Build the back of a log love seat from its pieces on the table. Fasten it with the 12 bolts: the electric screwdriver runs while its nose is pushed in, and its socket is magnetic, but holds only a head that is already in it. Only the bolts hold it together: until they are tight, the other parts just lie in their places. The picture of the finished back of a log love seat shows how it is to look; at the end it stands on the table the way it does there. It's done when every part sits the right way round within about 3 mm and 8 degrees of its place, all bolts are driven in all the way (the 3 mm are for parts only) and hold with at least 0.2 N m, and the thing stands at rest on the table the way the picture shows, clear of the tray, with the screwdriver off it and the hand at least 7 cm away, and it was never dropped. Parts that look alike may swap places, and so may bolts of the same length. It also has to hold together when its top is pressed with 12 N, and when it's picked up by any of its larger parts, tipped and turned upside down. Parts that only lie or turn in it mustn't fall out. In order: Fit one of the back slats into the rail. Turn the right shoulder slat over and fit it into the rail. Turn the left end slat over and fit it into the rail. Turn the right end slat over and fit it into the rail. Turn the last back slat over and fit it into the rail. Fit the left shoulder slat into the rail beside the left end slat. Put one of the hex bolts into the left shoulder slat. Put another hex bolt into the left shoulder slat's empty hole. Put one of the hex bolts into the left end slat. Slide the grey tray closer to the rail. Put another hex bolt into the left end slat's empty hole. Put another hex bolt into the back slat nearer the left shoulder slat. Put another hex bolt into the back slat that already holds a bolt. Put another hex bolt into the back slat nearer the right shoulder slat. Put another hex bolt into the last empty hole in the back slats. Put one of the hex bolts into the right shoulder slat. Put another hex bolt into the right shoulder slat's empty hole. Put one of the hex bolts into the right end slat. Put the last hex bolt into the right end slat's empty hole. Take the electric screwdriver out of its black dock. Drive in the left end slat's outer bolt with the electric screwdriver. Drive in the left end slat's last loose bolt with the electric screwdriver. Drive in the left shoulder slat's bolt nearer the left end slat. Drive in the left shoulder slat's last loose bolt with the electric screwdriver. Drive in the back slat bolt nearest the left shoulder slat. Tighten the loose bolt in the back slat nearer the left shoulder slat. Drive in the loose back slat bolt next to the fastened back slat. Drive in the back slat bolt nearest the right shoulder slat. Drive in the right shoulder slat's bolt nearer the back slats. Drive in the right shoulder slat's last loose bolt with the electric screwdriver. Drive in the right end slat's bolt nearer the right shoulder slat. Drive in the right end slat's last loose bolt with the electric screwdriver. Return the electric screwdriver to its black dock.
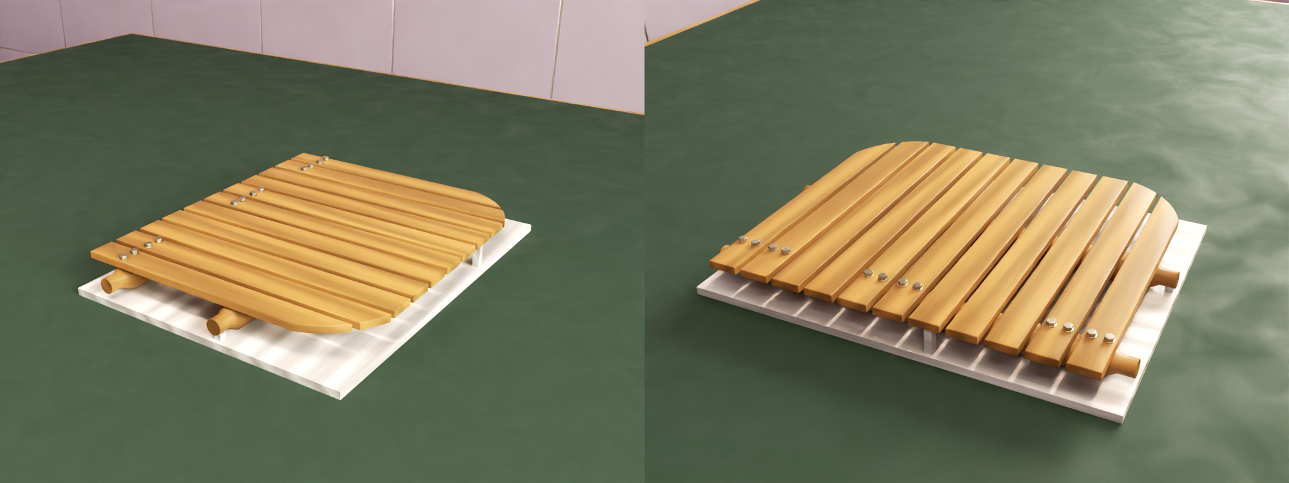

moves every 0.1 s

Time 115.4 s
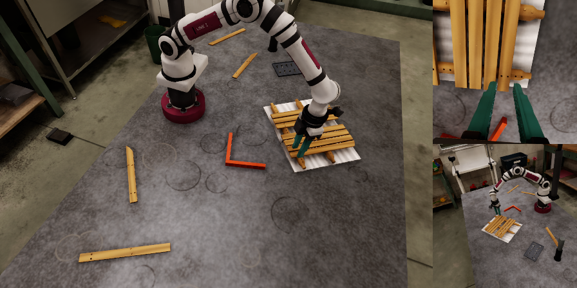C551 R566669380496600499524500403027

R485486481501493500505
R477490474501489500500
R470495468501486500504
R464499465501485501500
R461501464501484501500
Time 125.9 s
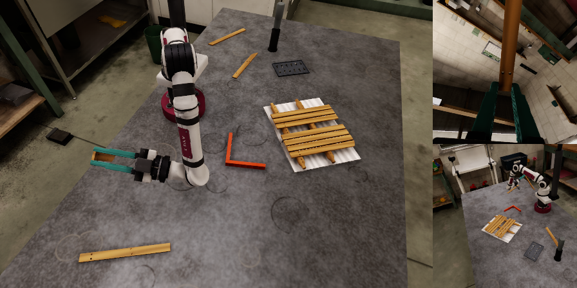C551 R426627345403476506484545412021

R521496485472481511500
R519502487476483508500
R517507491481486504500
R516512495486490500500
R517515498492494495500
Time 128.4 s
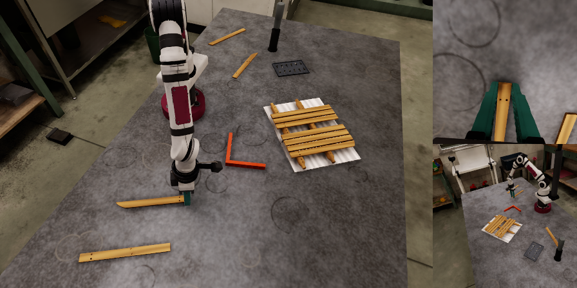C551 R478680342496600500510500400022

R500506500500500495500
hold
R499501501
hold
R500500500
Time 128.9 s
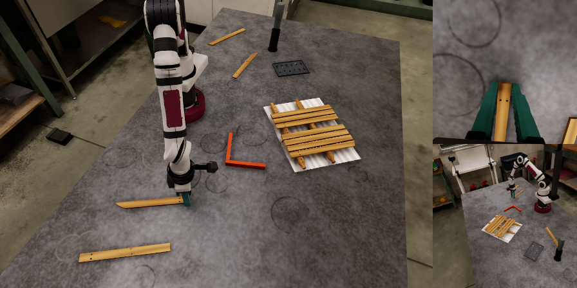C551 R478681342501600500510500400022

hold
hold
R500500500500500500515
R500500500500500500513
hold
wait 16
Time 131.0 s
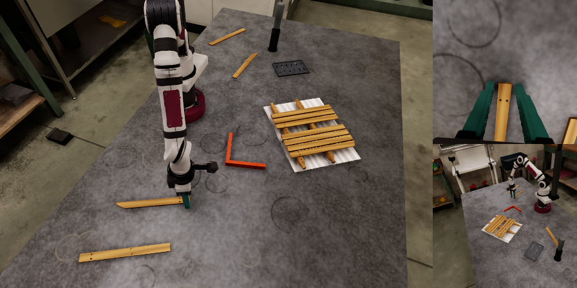C551 R478682342501600500510500400034

R498500500
R497499500
R495499499
R494499499
R495500499
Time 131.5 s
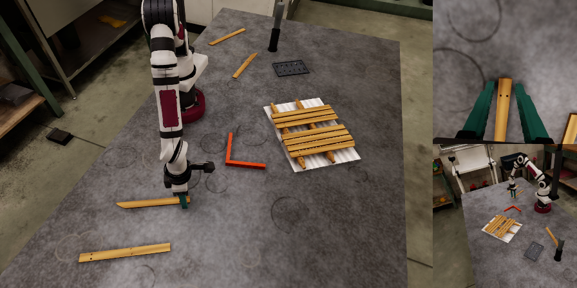C551 R476681342501600500510500400034

R496500500
hold
hold
R500500500500500500497
hold
hold
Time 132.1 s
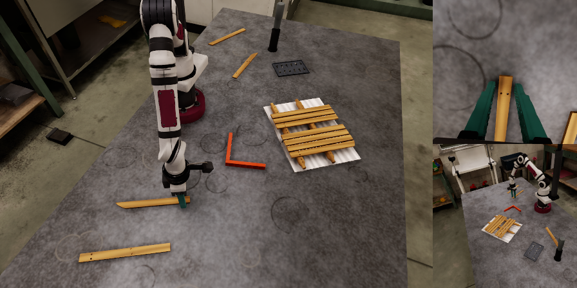C551 R475681342501600500510500400031

R500500500500500500497
hold
R500500500500500500497
hold
R500500500500500500497
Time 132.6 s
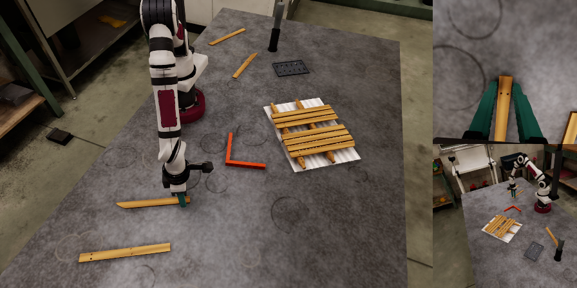C551 R475681342501600500510500400023

hold
R500500500500500500497
hold
R500500500500500500497
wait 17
R500498500
R500495500
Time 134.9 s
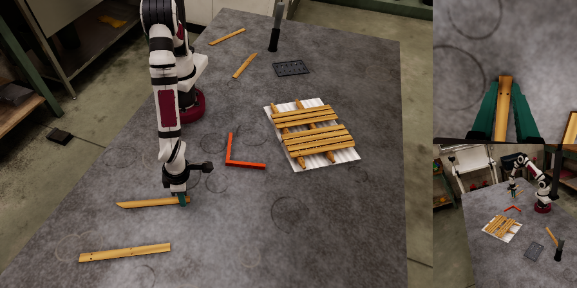C551 R475681342501600500510500400022

R501491501500499500500
R503488501501498500500
R509485502501494500500
R518485504500488500500
R527486507500482500500
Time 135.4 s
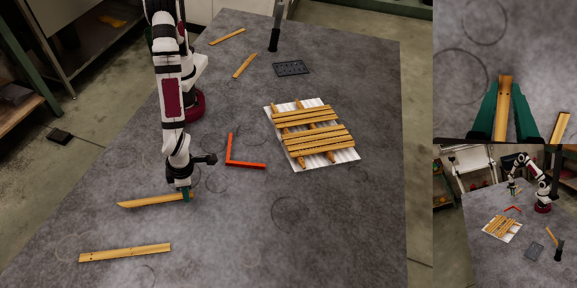C551 R478675343501600500517500401022

R535489510501477500500
R541492514501472500500
R545493518501468500500
R546494521502466499500
R546495523502466499500
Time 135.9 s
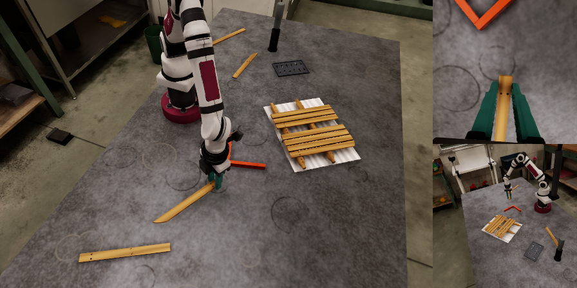C551 R502669351499600501567501426022

R545495525501466499500
R543495527502465499500
R541495530502465499500
R540495533502465499500
R538495536502465499500
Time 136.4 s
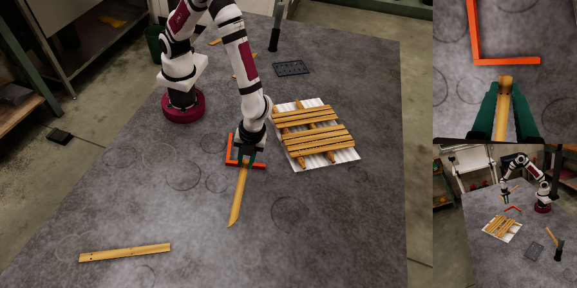C551 R522667365498600501597502476022

R536495539502465499500
R533495541502464500500
R530495542502464500500
R527495544502464499500
R524495545502464499500
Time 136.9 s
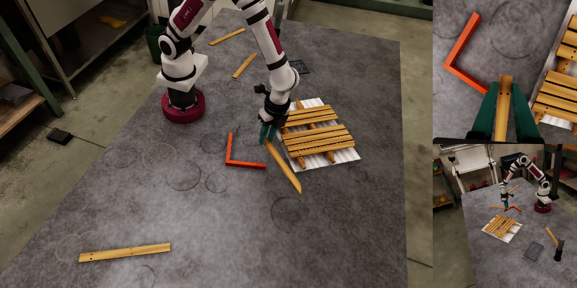C551 R542664389497600501588503547022

R522494547502463500500
R520494548503463501500
R517494549503463500500
R513494550502463500500
R510495550502463500500
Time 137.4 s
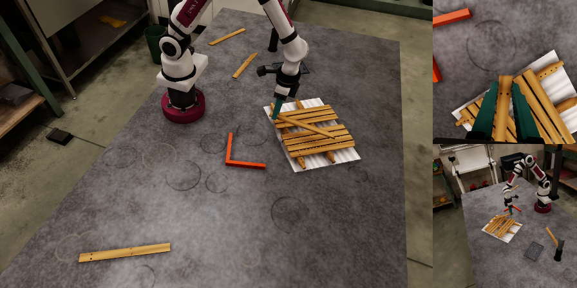C551 R552660415495600499537502593022

R506497549503464501500
R503500544503468501500
R501504536502474500500
R500509527502481500500
R500514517502488500500
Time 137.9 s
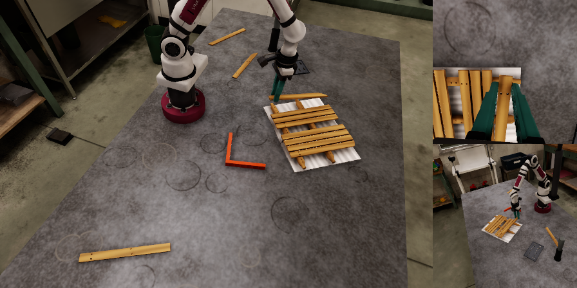C551 R553661435495600499487501599022

R500516509501494500500
R501516504
R501513501
R500509500
R500505499
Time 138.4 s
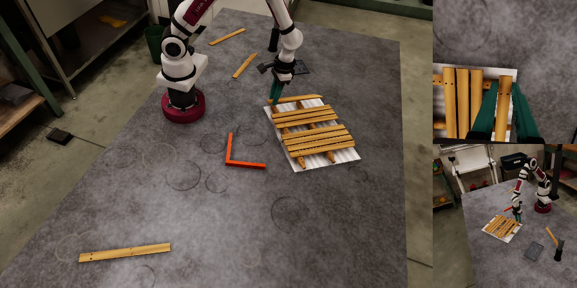C551 R553669439494600499479499598022

hold
R500500500
hold
hold
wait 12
R501502500
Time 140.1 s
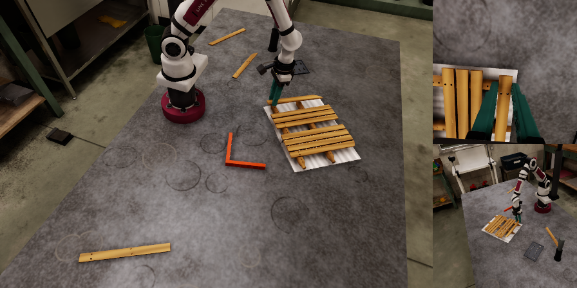C551 R553669439495600499479500598022

R501504500
R500506500
R500508499499499499500
R500507500
R500505500500500500500
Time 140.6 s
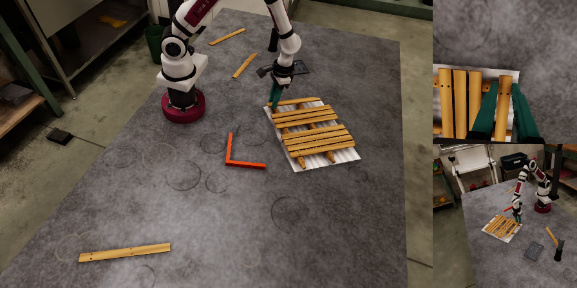C551 R553673439495600498478501598022

R500504500
hold
R500501500
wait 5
R500500500500500500514
R500500500500500500506
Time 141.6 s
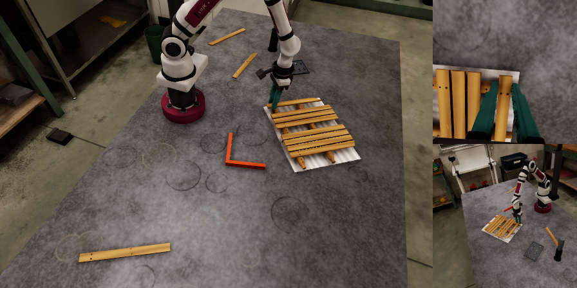C551 R553674439495600499478500598022

hold
hold
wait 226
R500499500
R500496500
R500493500
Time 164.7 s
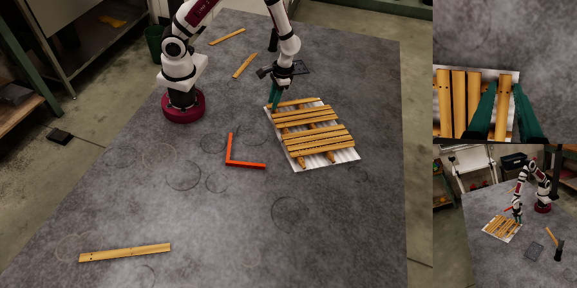C551 R553673439495600499478500598028

R499489502500499500500
R498487506500498500504
R497487513500496500500
R495488521500493500500
R492492529501489500500
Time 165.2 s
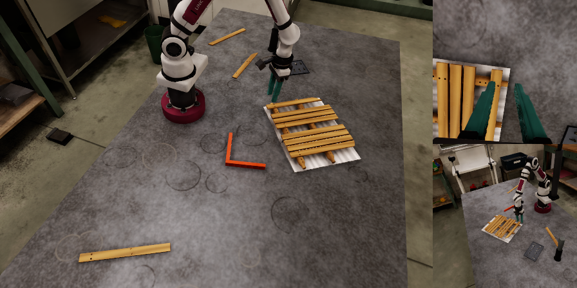C551 R552667443496600498473501596032

R489497536501487500503
R485500541501485499500
R481501543501483499503
R478501543502482500500
R475501543502482500500
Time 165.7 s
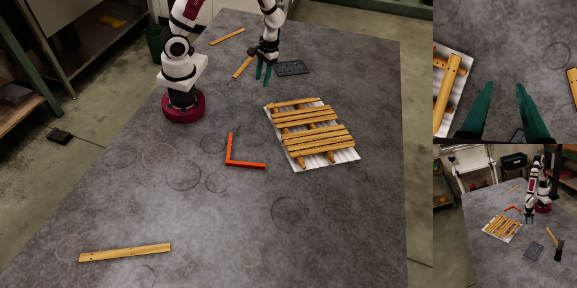C551 R544666463498600497448501586038

R472501542502482500500
R470501539502482500503
R469501536502482500500
R469501531502484500500
R472501525502486501500
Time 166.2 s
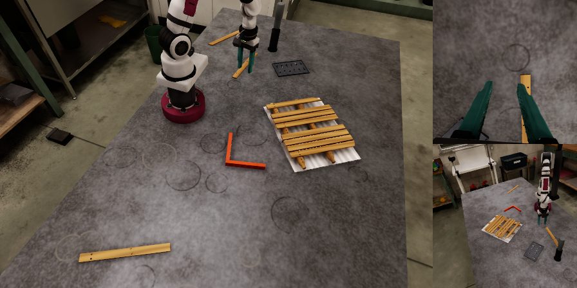C551 R527666486501600498421502562041

R477501519502489501500
R484501513502492501500
R490501508501495501500
R496500504501498501500
R499500501
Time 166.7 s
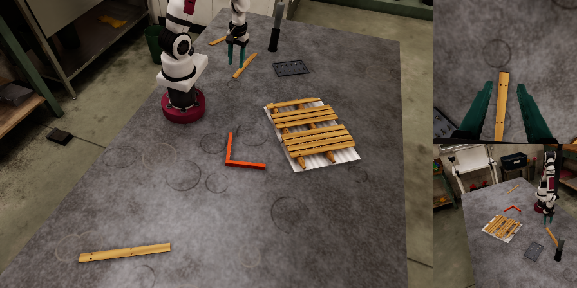C551 R520666492500600499414501551041

hold
hold
hold
hold
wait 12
R500502500
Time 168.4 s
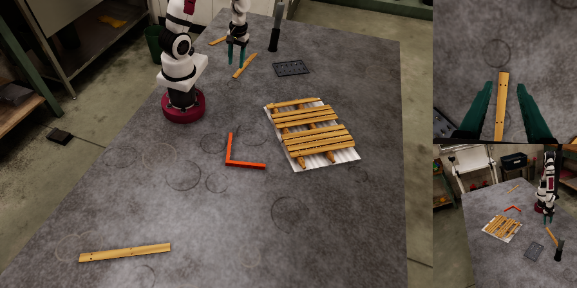C551 R520666492500600500414500551041

R500506500
R500511499500500500503
R500516498
R500520498500500500497
R500522499500500500497
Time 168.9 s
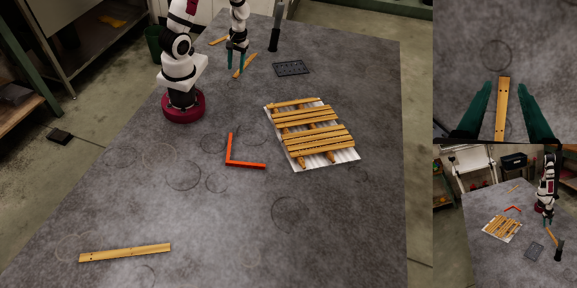C551 R520674491500600500414500551044

R500520500
R500515500500500499497
R500510500
R500505500500500500497
R500503500
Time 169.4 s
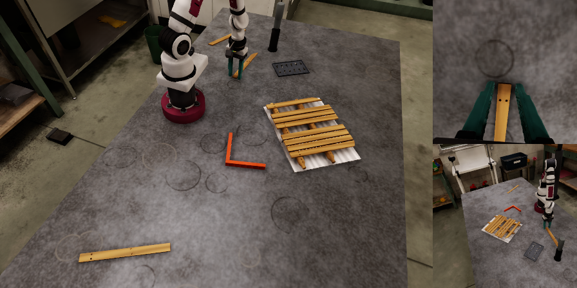C551 R520681491500600499414500551035

R500501500501500500497
hold
R500500500500500500497
R500500500500500500497
hold
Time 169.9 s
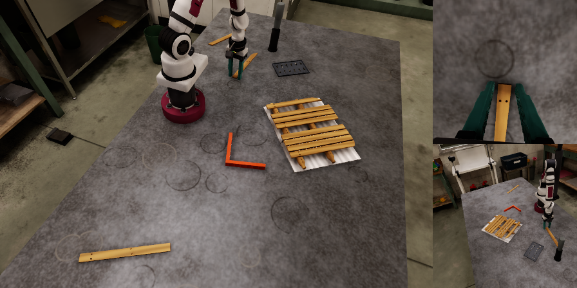C551 R520682491500600500414500551035

hold
R500500500500500500497
hold
R500500500500500500497
hold
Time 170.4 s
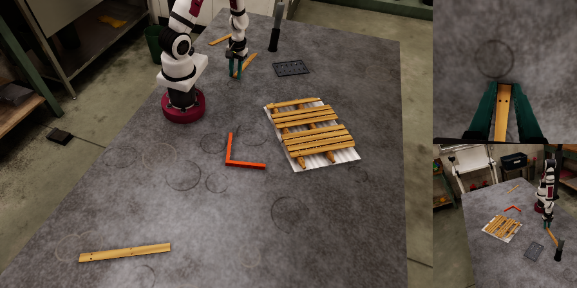C551 R520681491500600500414500551026

R500500500500500500497
hold
R500500500500500500497
hold
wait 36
R501499500
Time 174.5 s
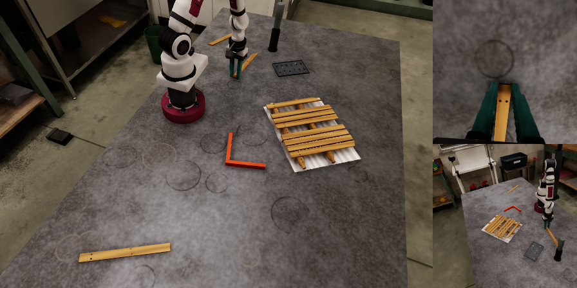C551 R520681491500600500414500551021

R501497500
R500494500
R500488499499501500500
R501482499499502501500
R502476498497504505500
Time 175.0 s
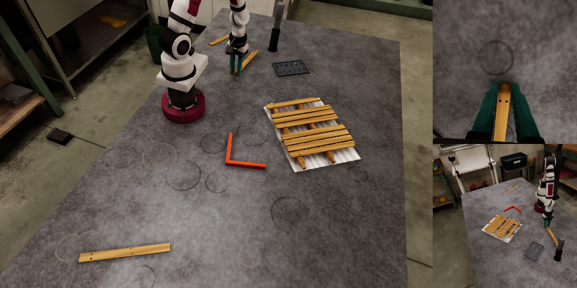C551 R520676491499600499415500552021

R502470497495508510500
R501465496493513515500
R499461498492518519500
R496459503491521524500
R492459508491523528500
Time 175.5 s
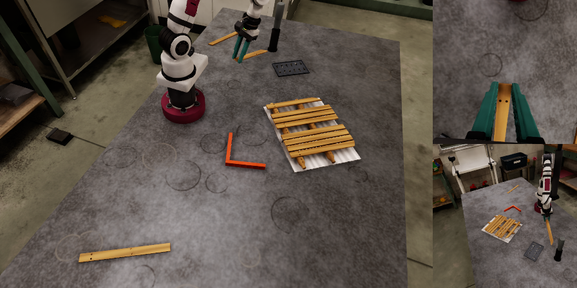C551 R520656490469595492434484573021

R488460515492524530500
R486461522494524530500
R486463530496524531500
R487466535498524531500
R489468537500524531500
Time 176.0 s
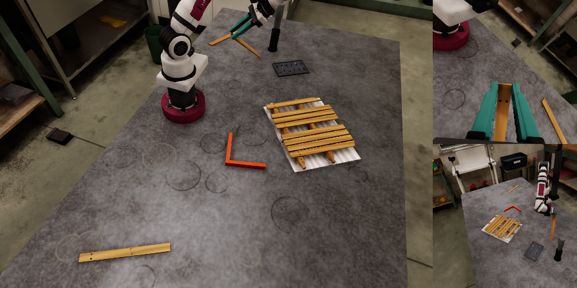C551 R514637502426568505479470593021

R493469538502524532500
R500472537504524532500
R507476535505525531500
R514481530506525531500
R520487524507525530500
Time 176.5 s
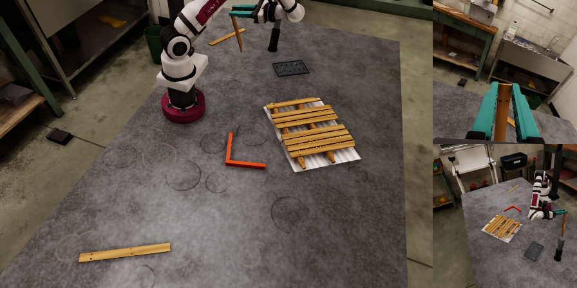C551 R515621522413512548543472586021

R527494518508526529500
R533501512509525528500
R535509506508523525500
R532515500506520521500
R526520495503515515500
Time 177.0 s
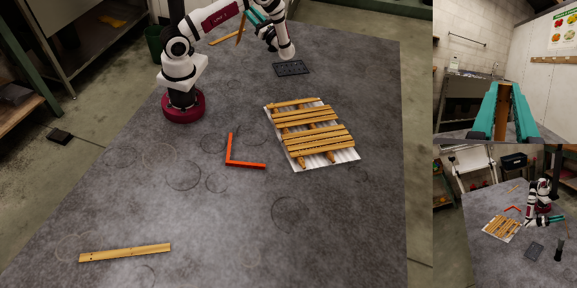C551 R532623527445468577583492556021

R521523491499511508500
R516523487493507501500
R513521482488503495500
R512520478483500492500
R514519476480500489500
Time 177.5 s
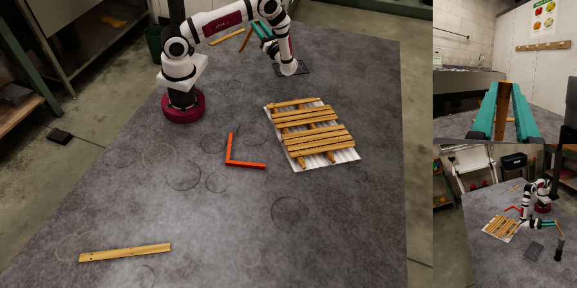C551 R541635518454480586588500547022

R514519475477500487500
R514520475475500487500
R514522475474500486500
R513524474474500485500
R511526476473500485500
